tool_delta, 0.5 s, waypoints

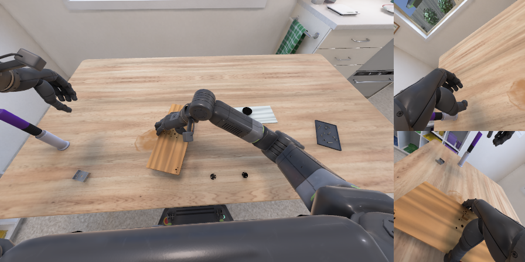R -91 482 272, -2 100 -3, -98 -2 22, 96, tips 15 -22 118, 21 114 119, 4 115 119, -12 113 118, -28 109 99. L -387 300 286, 0 100 -1, 24 0 -97, 32, tips 15 -23 124, 21 -70 125, 4 -70 125, -13 -71 122, -27 -73 109. Base. Head -3 53. Camera 551, 1 85 53, 100 -1 0

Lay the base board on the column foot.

R465405498498500536500t499529507i500482506m500497501r500490503l500500500 L500500500500500500501t500500500i500500500m500499500r500499500l500500500
